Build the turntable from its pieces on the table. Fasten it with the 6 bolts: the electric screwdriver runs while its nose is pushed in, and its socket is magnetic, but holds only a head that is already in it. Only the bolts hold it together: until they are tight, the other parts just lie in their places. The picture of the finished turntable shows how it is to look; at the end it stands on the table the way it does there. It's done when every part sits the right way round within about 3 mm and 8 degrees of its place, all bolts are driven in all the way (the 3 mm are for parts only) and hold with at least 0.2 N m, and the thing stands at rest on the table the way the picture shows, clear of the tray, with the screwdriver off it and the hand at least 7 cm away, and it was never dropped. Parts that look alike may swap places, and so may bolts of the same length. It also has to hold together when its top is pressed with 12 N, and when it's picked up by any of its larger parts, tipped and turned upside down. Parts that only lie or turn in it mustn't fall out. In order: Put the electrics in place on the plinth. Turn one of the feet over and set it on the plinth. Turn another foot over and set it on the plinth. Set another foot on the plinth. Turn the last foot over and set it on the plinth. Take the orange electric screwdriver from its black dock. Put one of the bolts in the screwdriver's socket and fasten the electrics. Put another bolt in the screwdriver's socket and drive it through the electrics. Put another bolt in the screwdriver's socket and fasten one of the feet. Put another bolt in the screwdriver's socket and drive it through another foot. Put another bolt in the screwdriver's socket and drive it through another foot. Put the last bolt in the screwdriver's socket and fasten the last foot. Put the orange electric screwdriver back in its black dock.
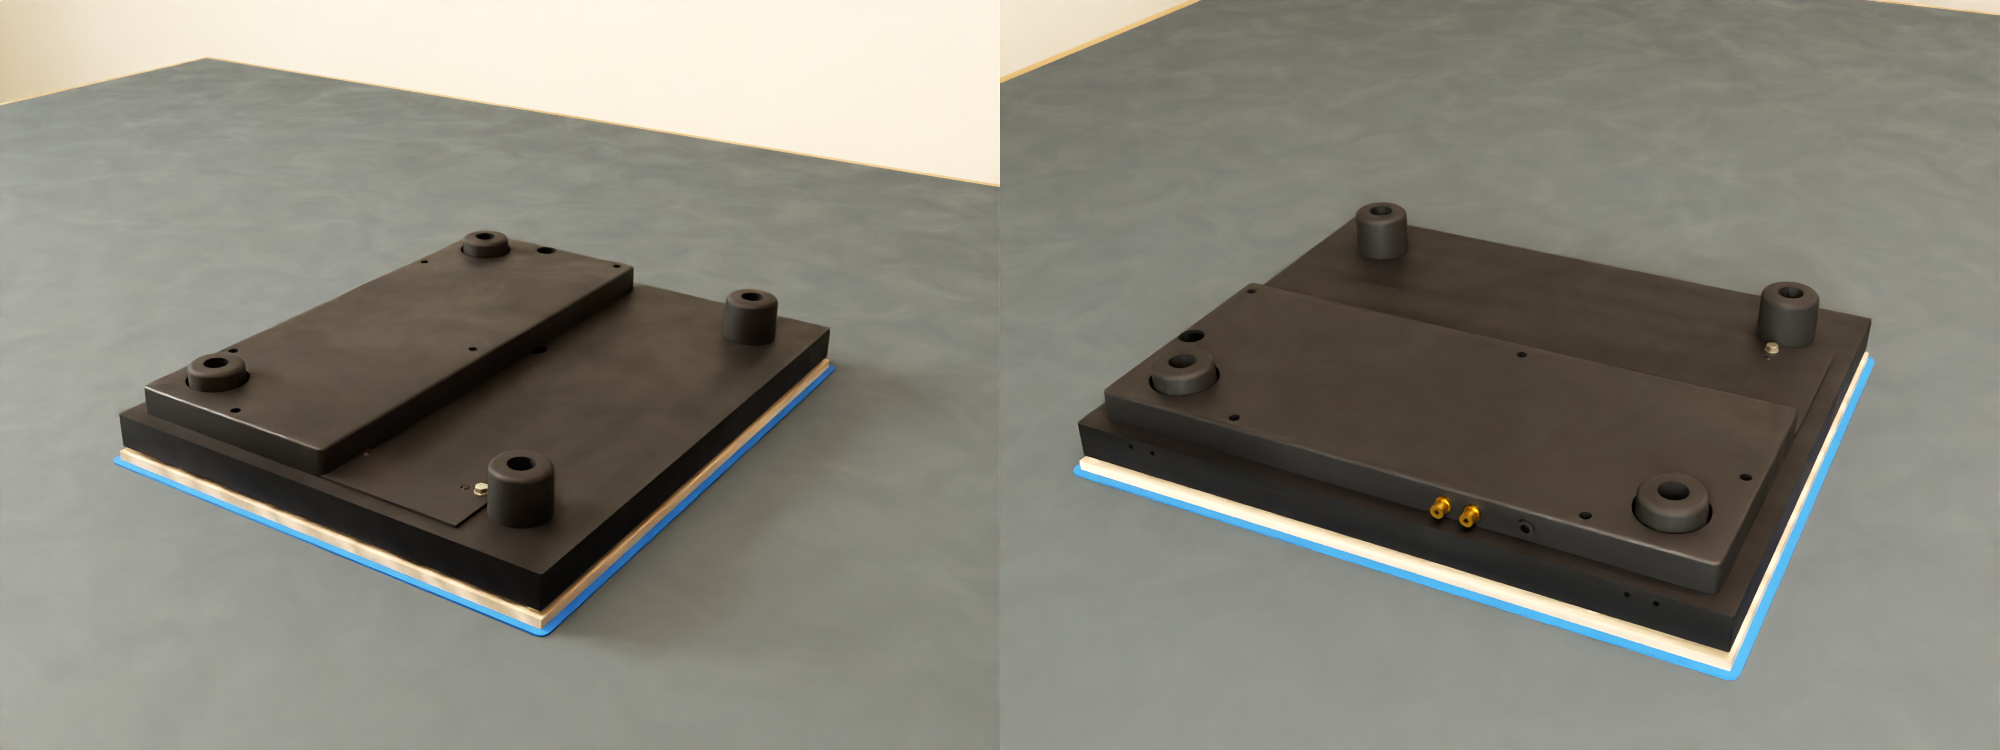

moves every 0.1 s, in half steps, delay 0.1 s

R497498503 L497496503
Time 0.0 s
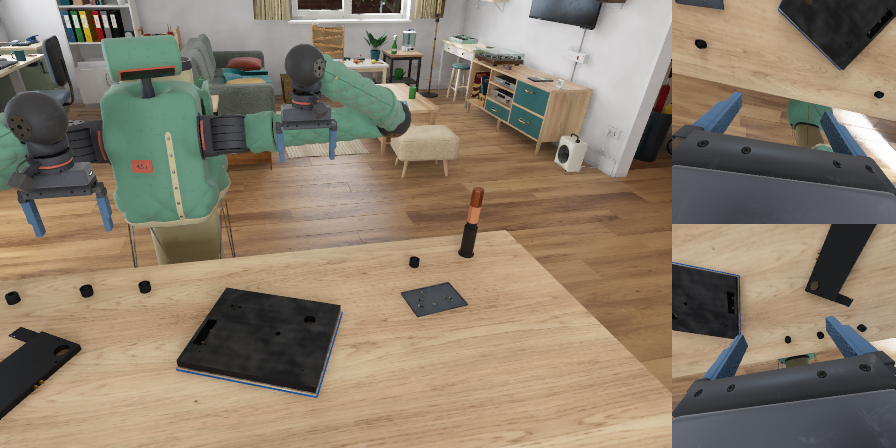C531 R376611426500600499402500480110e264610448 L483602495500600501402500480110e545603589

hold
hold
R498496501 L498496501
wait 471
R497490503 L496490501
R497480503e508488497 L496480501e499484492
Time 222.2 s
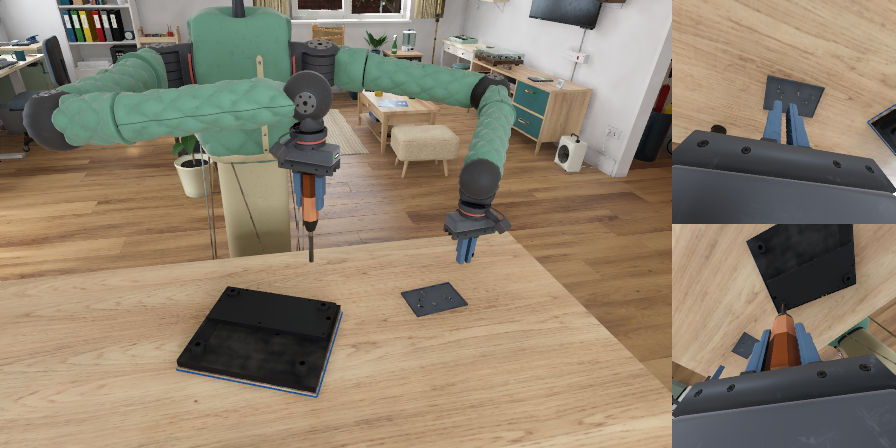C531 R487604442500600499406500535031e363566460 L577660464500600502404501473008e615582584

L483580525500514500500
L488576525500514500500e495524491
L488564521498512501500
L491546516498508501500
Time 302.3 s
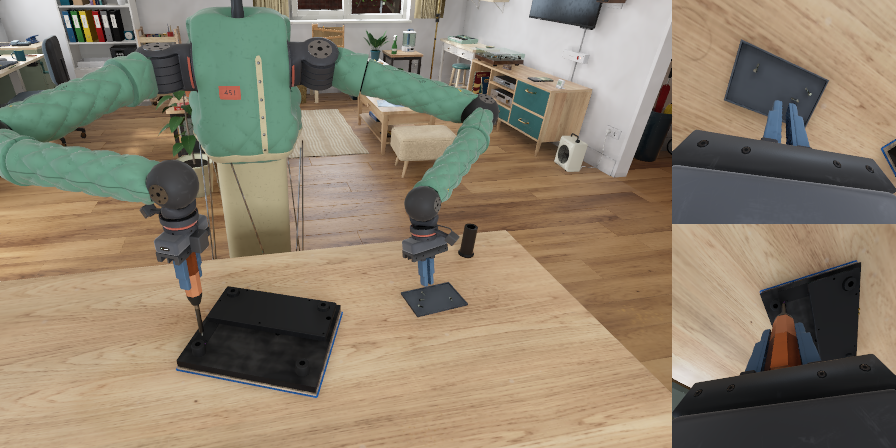C531 R428639424498600500526500597031e311583473 L562679473512597478413500452008e615599594

R498496501
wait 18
R497498503
R499502503
R499504503
R498504501
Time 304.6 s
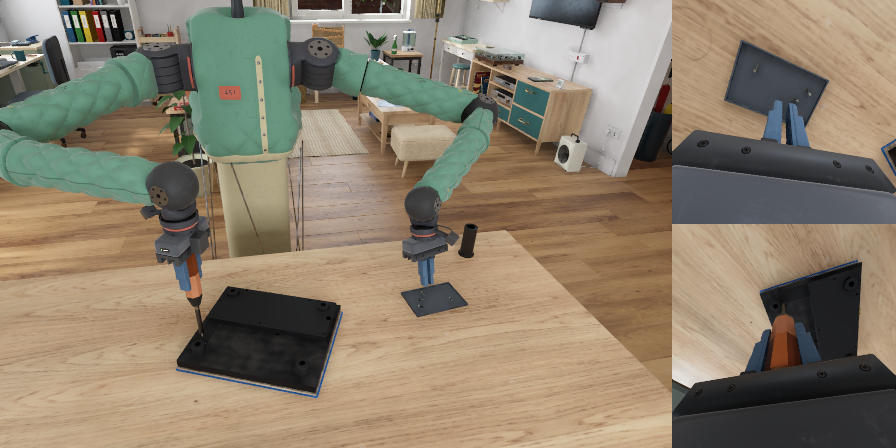C531 R428640424498600500525500597031e311584473 L562679473512597478413500452008e615599594

R498506501
R499506503
R499504503
R499504503
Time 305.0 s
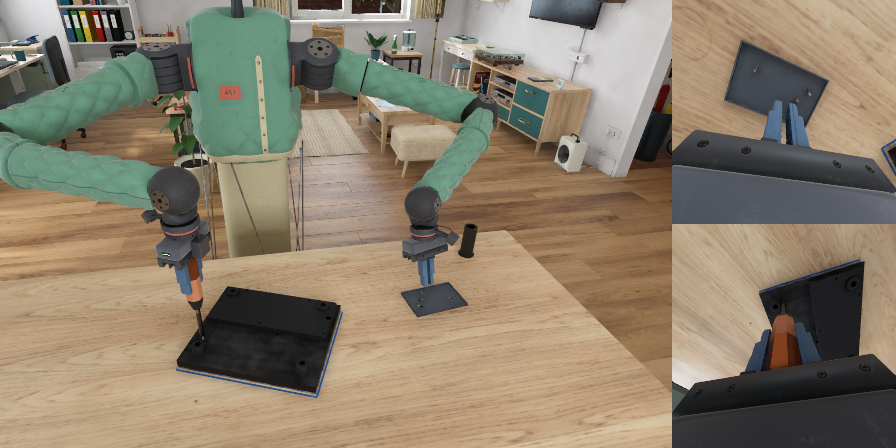C531 R428642424498600500526500597031e312585473 L562679473512597478413500452008e615599594

R499506503
R499504503
R499502503e511500496
R497500503
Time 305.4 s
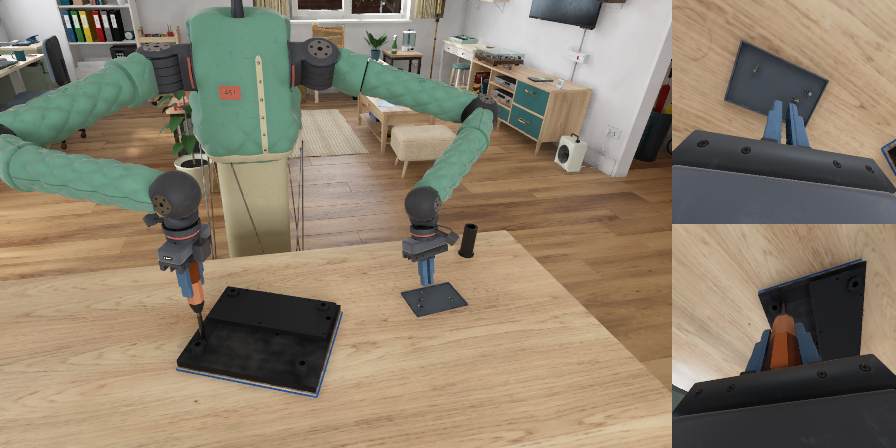C531 R428644424498600500526500597031e312585473 L562679473512597478413500452008e615599594

R496500501
hold
R498498501
R499498503
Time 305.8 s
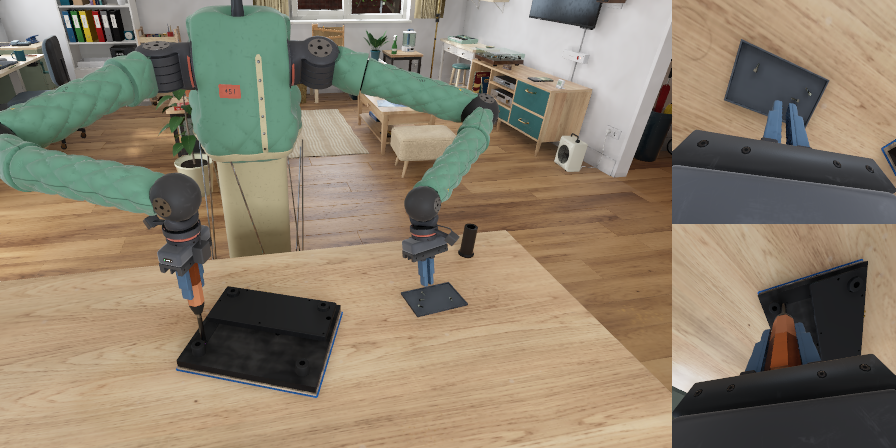C531 R428645424498600500526500597031e312585473 L562679473512597478413500452008e615599594

R497500503
R496502501
R498496501
hold
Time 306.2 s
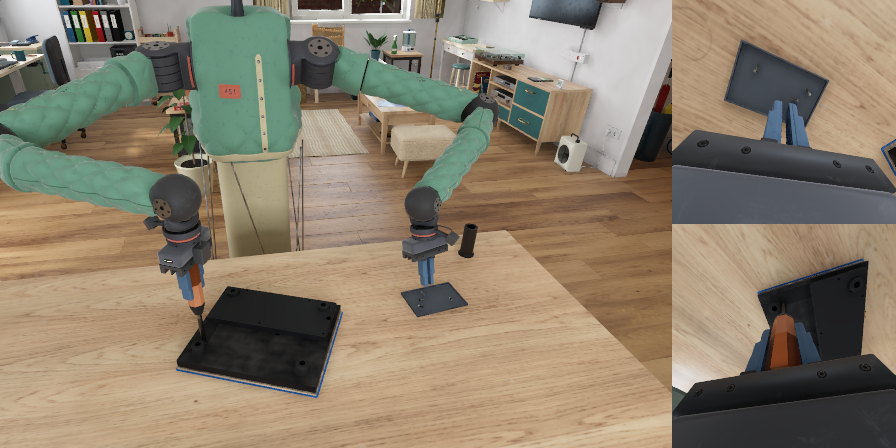C531 R428645424498600500526500597031e312586473 L562679473512597478413500452008e615598594

R499496503
hold
hold
hold
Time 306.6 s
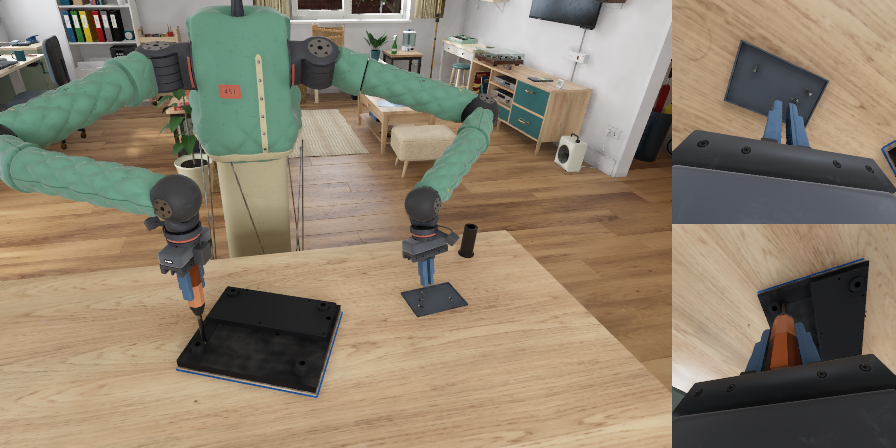C531 R428646424498600500525501597031e312586473 L562679473512597478413500452008e615598594

hold
hold
hold
hold
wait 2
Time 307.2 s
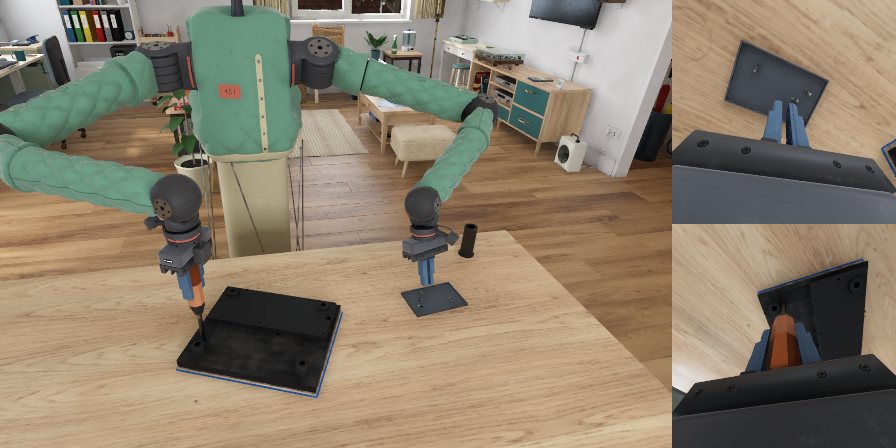C531 R428645424498600500525500597031e312585473 L562679473512597478413500452008e615598594

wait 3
R497496499
R497498499
R498500501
R497500503
R497500503
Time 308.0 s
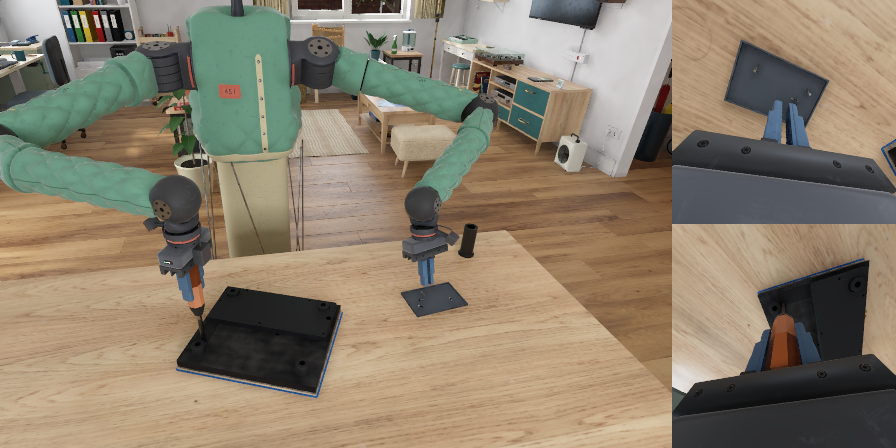C531 R428646424498600500525500597031e312586473 L562679473512597478413500452008e615599594

hold
hold
hold
hold
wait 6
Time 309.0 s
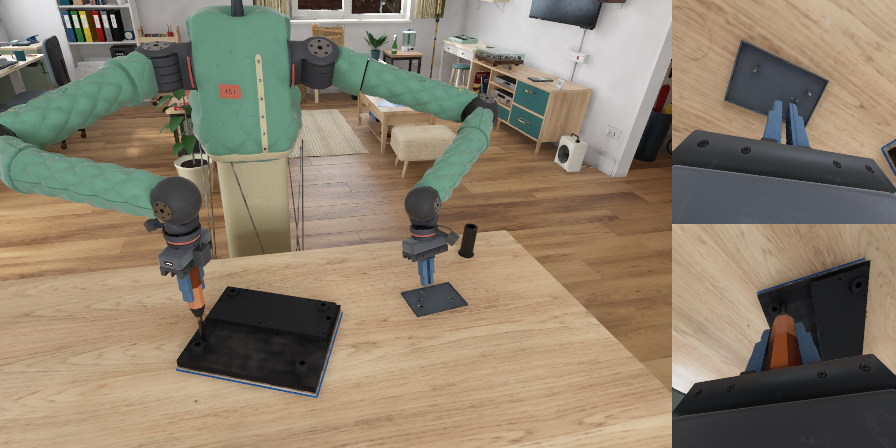C531 R428647424498600500525500597031e312586473 L562679473512597478413500452008e615598594

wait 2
R496498501
R496502501
R496506501
R498510501
hold
